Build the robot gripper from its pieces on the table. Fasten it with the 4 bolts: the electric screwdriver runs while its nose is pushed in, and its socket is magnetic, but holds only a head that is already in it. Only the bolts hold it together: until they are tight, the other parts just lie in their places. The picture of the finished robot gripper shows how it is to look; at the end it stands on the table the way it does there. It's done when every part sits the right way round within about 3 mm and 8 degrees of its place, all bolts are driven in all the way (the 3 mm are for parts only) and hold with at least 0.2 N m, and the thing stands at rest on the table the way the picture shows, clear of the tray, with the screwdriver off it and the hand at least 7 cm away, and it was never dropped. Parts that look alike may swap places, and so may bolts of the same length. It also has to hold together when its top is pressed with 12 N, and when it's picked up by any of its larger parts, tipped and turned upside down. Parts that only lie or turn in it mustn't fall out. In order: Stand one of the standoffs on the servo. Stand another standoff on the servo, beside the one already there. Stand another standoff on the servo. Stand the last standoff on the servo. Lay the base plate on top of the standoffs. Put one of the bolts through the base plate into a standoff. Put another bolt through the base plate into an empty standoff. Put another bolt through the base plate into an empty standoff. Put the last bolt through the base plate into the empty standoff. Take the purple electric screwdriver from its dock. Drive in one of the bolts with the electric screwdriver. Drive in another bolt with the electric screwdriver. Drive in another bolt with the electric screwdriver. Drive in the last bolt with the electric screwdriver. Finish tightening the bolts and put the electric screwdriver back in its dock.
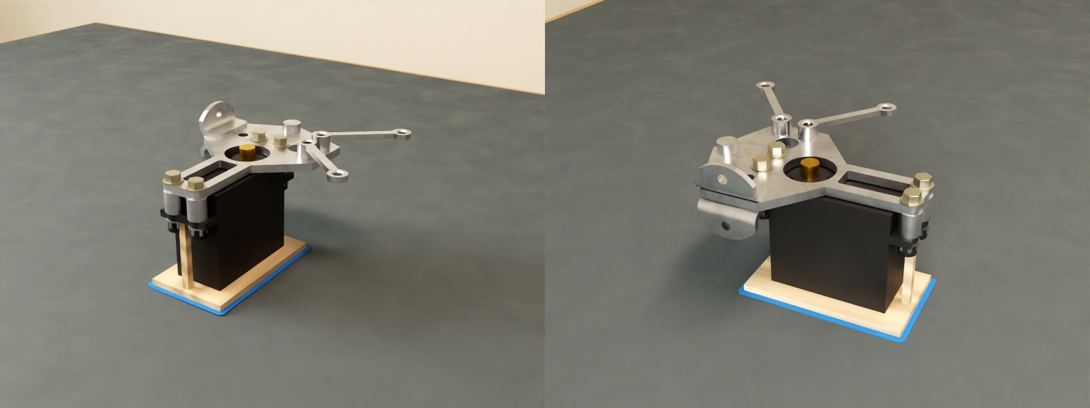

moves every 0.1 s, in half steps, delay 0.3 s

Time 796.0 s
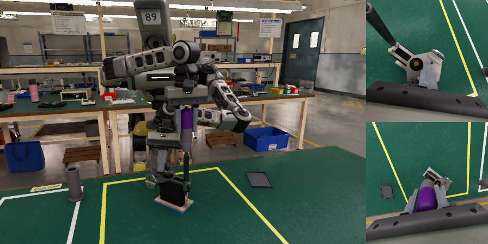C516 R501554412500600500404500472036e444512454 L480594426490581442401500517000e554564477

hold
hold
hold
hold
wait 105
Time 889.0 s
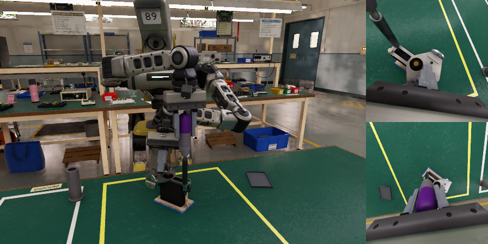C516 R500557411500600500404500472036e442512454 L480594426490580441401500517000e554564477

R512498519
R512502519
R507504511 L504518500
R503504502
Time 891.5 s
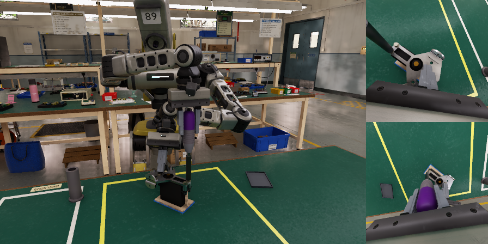C516 R503557416500600499404500472036e442511454 L480594426490580441401500517000e554564477

R501506498
R501508498
hold
R501508498
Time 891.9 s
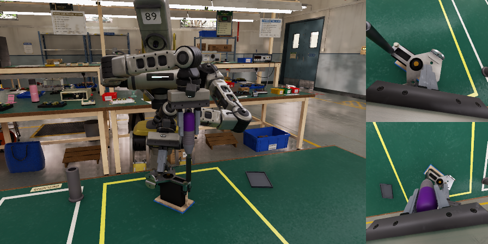C516 R503557416501600499404500472036e442512454 L480594426490580441401500517000e554564477

hold
hold
R499508497
hold
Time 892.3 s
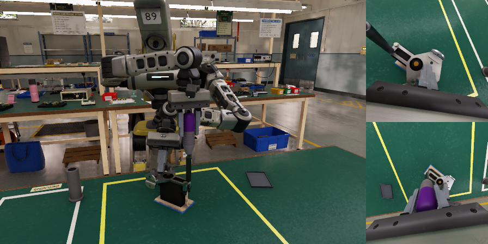C516 R503558416500600499404500472036e442512454 L480594426490580441401500517000e554564477

hold
hold
hold
hold
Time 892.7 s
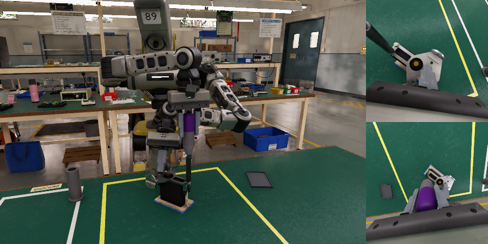C516 R503558416501600499404500472036e442512454 L480594426490580441401500517000e554564477

hold
R501508498
hold
hold
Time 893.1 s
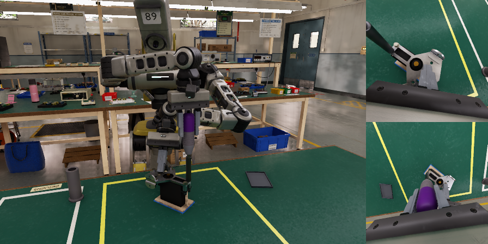C516 R503558416501600499404500472036e442512454 L480594426490580441401500517000e554564477

hold
hold
hold
hold
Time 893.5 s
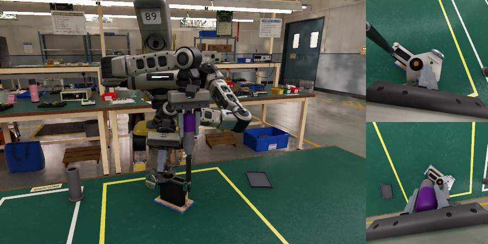C516 R503558416501600499404500472036e442512454 L480594426490580441401500517000e554564477

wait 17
R501502498
R499494497
R499488497
R501482498
R499480495 L504516500
R491488488
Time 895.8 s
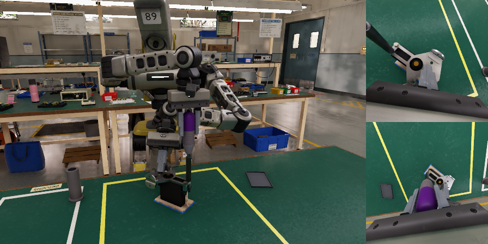C516 R503557416501600499404500472036e442512454 L480594426490580441401500517000e554564477

R485498482
R484502479
R490504485 L504518500
R496504491
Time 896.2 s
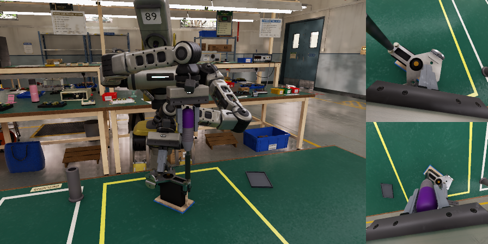C516 R501555414501600499404500472036e442510454 L480594426490580442401500517000e554564477

R500504496
hold
hold
hold
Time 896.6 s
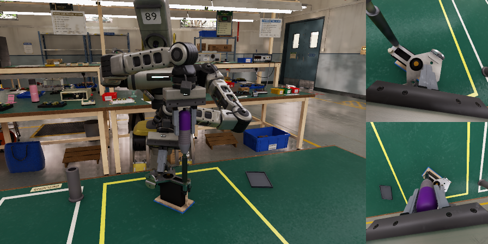C516 R500555412501600499404500472036e442511454 L480594426490580441401500517000e554564477

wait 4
R499502497
R499506497
R498510499
R498512499
hold
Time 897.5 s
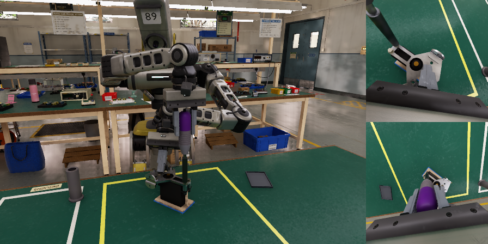C516 R500556411501600499404500472036e442511454 L480594426490580441401500517000e554564477

hold
R501508498
hold
R501504498
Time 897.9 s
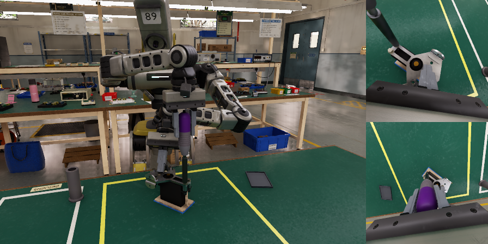C516 R500557412501600499404501472036e441512453 L480594426490580441401500517000e554564477

R501508498
hold
hold
R499508497
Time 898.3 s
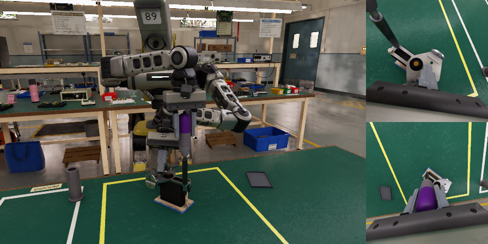C516 R500558412501600499404500472036e441512454 L480594426490580441401500517000e554564477

hold
hold
R499508497
R499508497 L504516500
hold
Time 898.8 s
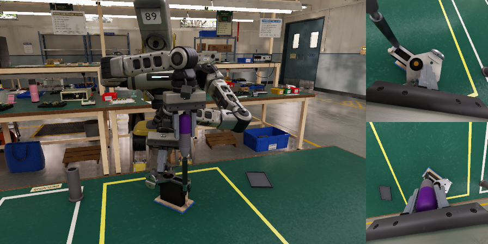C516 R500558412501600499404501472036e441512454 L480594426490580441401500517000e554564477

L504518500
hold
hold
hold
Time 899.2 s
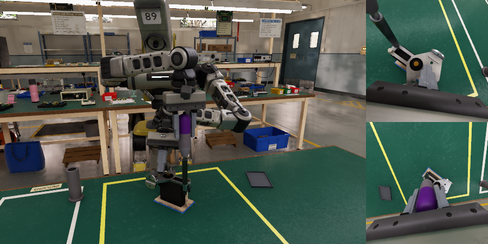C516 R500558412501600499404501472036e441512453 L480594426490580441401500517000e554564477

hold
hold
hold
hold
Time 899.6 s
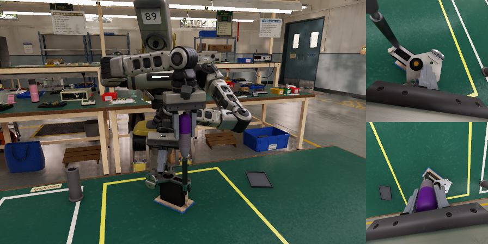C516 R500558412501600499404501472036e441512453 L480594426490580441401500517000e554564477

hold
hold
hold
hold
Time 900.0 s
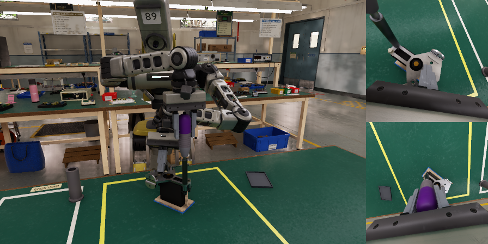C516 R500558412501600499404501472036e441512453 L480594426490580441401500517000e554564477

hold
hold
hold
hold
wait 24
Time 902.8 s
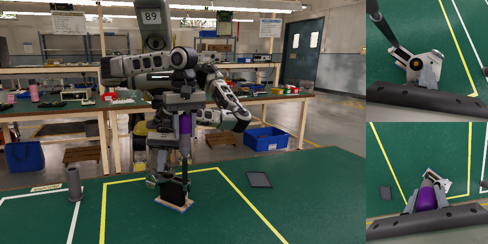C516 R500558412501600499404501472036e441512453 L480594426490580441401500517000e554564477

hold
hold
hold
hold
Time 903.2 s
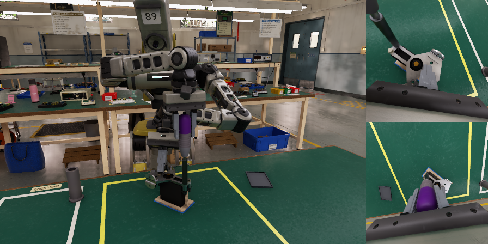C516 R500558412501600499404501472036e441512453 L480594426490580441401500517000e554564477

hold
hold
hold
hold
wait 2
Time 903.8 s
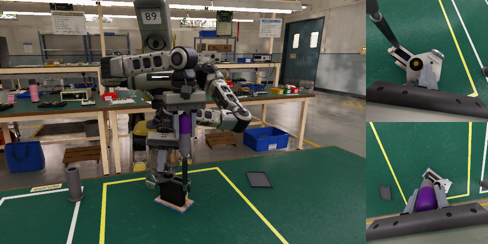C516 R500558412501600499404501472036e441512453 L480594426490580441401500517000e554564477

hold
hold
hold
hold
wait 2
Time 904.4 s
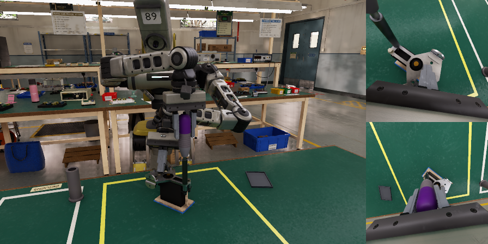C516 R500558412501600499404501472036e441512453 L480594426490580441401500517000e554564477

hold
hold
hold
hold
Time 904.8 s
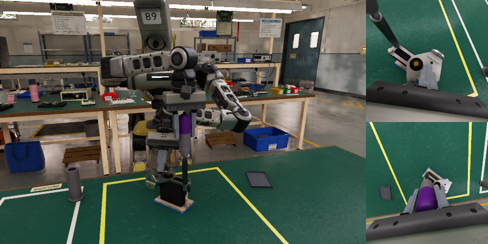C516 R500558412501600499404501472036e441512453 L480594426490580441401500517000e554564477

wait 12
R501498498
R501484498
R501472498
R500460500
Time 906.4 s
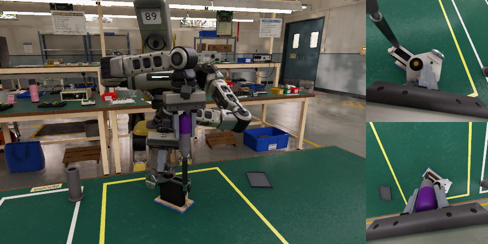C516 R500558412501600499404501472036e441512453 L480594426490580441401500517000e554564477

R501464498
R502470497
R501480498
hold
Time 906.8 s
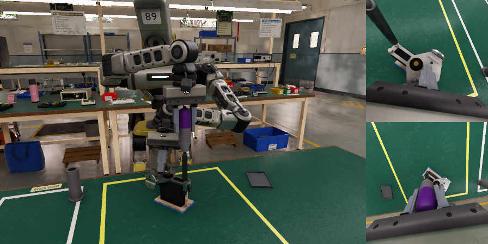C516 R500553412501600499404500472036e443510454 L480594426490580441401500517000e554564477

L503512502
L504502505
L506490510
L506478517
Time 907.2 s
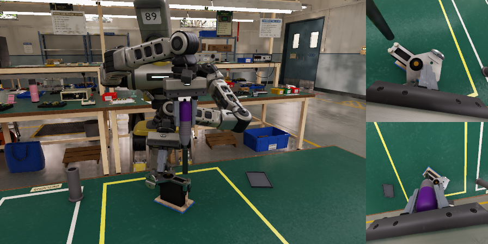C516 R500549412501600499404500472036e444508456 L480594426490580441401500517000e554564477

L507472520
L504474516500500500522
R500498500 L504480514
L502484513500500500536
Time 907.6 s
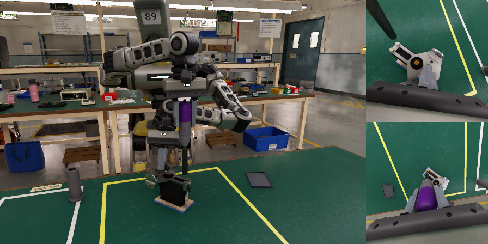C516 R500549411501600500404500472036e444508456 L480592428490581443401500517000e554563477

L500490507
hold
hold
hold
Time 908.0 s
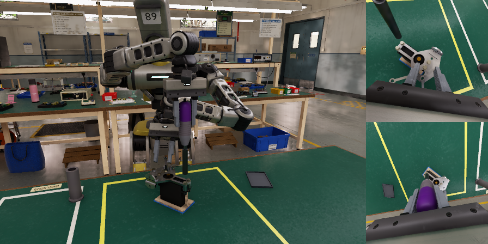C516 R500549411501600500404500472036e444508456 L481587431490581443401500517043e555561476

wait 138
R498494499
R492482498
R487474499
R478476501
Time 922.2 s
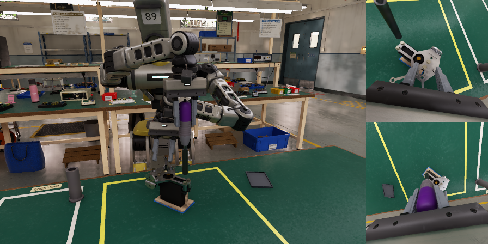C516 R500549411501600500404500472036e444508456 L481587432490581443401500517043e555561476

R474484505
R469492510
R470498512 L500492500
R473504514 L501474503
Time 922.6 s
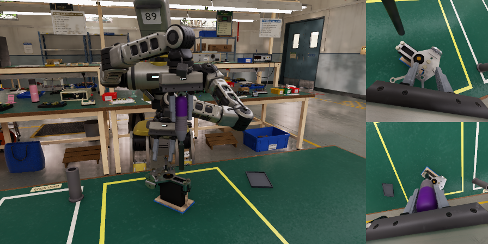C516 R497545411500600499404500472036e442506455 L481587432490581443401500517043e555561476

R474508517 L504458500499510502491e517470487
R474510520 L513452494497526505500
R476510521502500501500 L524460486495544509488
R476512521 L533482475491556511500
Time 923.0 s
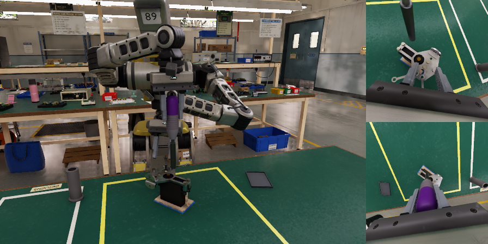C516 R490545414501600499404500472036e432505452 L481583432489581443402500518042e555560475

R476514521 L540508463486560512489
R477514519 L546532453483562513500
R479514520 L549546448480558514489
R482514522 L548550447480548514500
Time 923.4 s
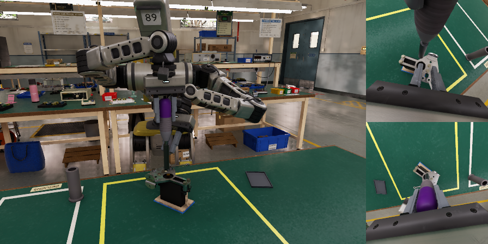C516 R485548418500600500404500472036e423507451 L487577428466577446413496550011e568555480

R484516523e472500500 L540548452481536512500
R484516523 L528534461486524508500
R489512519 L518520473491514504500
R496506511 L507508488
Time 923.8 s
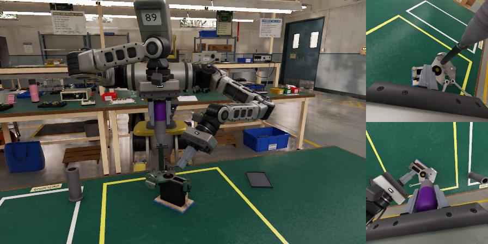C516 R481552423500600500404500472036e416509450 L496587417439566456439497579000e581555492

R498500503
L499502502
hold
hold
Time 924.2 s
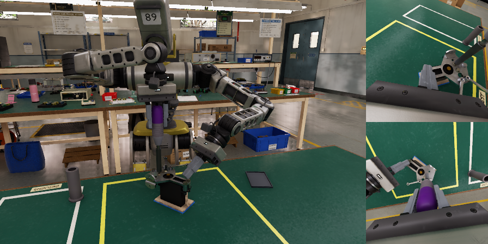C516 R479554426500600500404500472036e412509450 L500590412433561458447500585000e580557493

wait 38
L501500503
L500502504
L501504503
L501506503
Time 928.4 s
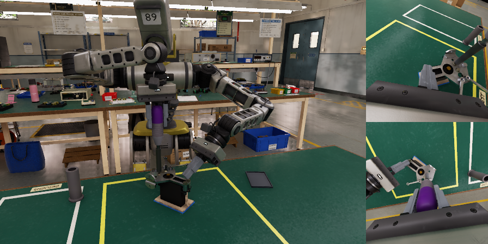C516 R479554426500600500404500472036e412509450 L500591412434562458446500584000e580557493

L502506501
L500506500
L500504500
L499504502
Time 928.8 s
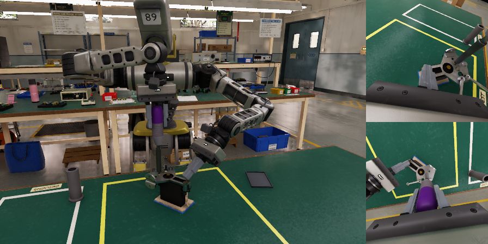C516 R479554426500600500404500472036e412509450 L500592413434562458446500584000e581557493

L499504502
L497504501
L498504499
L500504500
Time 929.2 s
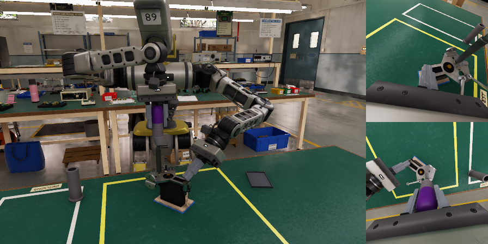C516 R479554426500600500404500472036e412509450 L500593413434562458446500584000e580557494

L502504501
L502504501
L503504499502500501500
L500500500500500500500
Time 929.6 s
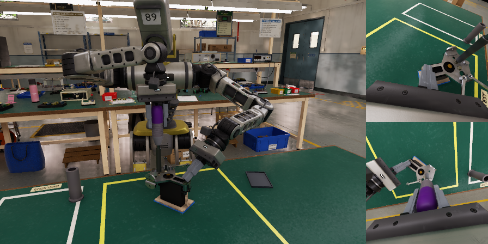C516 R479554426500600500404500472036e412509450 L499594413434561458446500584000e580558494

hold
hold
hold
hold
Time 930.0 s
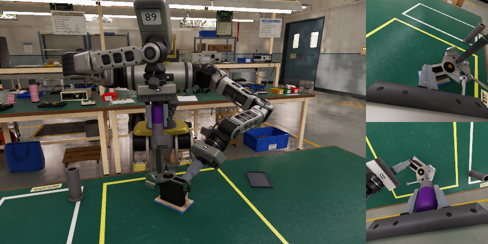C516 R479554426500600500404500472036e412509450 L499594413433561457446500584000e580558494

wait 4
L502502501502500501500
L502508501
L502514501
L500518500
hold
hold
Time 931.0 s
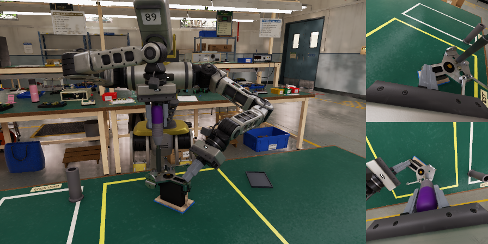C516 R479554426500600500404500472036e412509450 L499594413433561458446500584000e580558494

L501518503
hold
hold
hold
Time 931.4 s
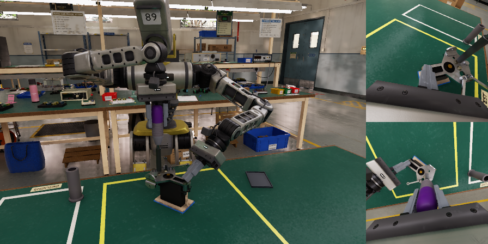C516 R479554426500600500404500472036e412509450 L500594413433560457446500584000e580558494

L501518503503502499500
hold
hold
hold
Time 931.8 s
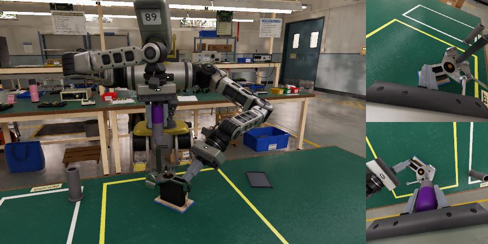C516 R479554426500600500404500472036e412509450 L500594413432560457446500584000e580558494

hold
Le494516503
hold
hold
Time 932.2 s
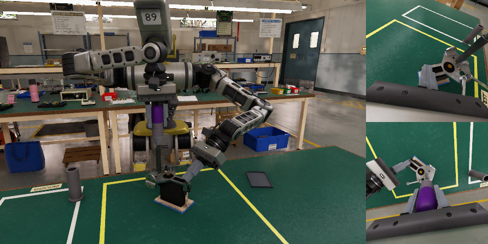C516 R479554426500600500404500472036e412509450 L500594413432559457447500585000e580559494

hold
hold
hold
hold
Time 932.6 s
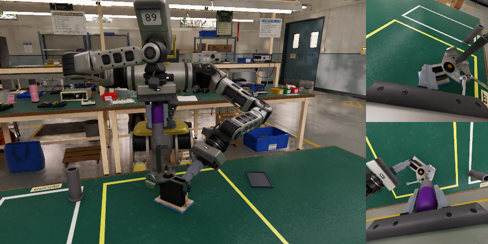C516 R479554426500600500404500472036e412510450 L500594413432559457447500585000e580560495

hold
hold
hold
hold
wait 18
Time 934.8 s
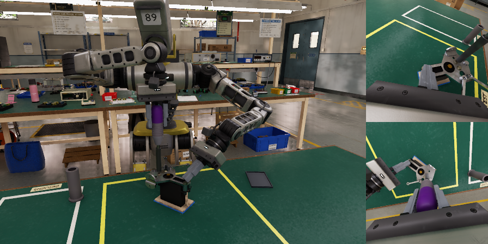C516 R479554426500600500404500472036e412510450 L500594413432559457447500585000e580560495

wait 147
R502502497
R503506495
R505508496
R502508497
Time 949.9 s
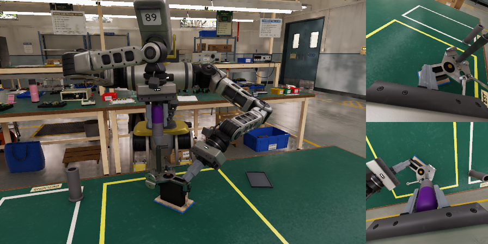C516 R479554426500600500404500472036e412510450 L500594413432559457447500585000e580560495

R501510498
R499510497
R501512498
hold
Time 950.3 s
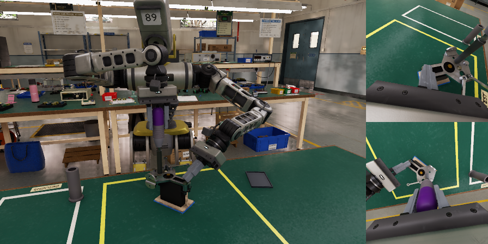C516 R479556425500600500404500472036e412510450 L500594413432559457447500585000e580560495

hold
R498508499
hold
hold
